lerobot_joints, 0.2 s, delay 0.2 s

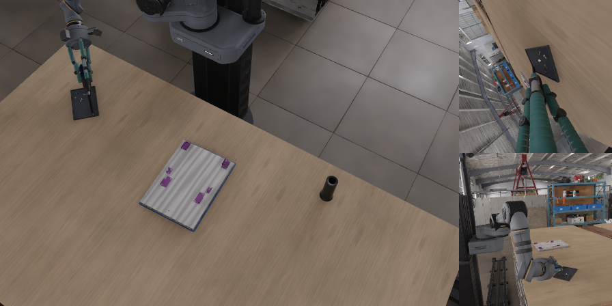R joints 52 24 68 98 27 90 -125, 433 -284 63, 64 67 -38, 1 -49 -87, 30. Torso joints 701. Base. Camera 1206 813 1475, -46 -27 -84, -52 85 2
{"j1.pos": 52.4, "j2.pos": 23.6, "j3.pos": 68.4, "j4.pos": 98.0, "j5.pos": 27.0, "j6.pos": 90.3, "j7.pos": -124.8, "grip.pos": 24, "t1.pos": 701.0, "forward.pos": 0.0, "left.pos": 0.0, "turn_left.pos": 0.0}

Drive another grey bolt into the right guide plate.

{"j1.pos": 52.0, "j2.pos": 23.7, "j3.pos": 67.7, "j4.pos": 98.6, "j5.pos": 27.4, "j6.pos": 89.6, "j7.pos": -118.8, "grip.pos": 8, "t1.pos": 701.1, "forward.pos": 0.0, "left.pos": 0.2, "turn_left.pos": 0.0}
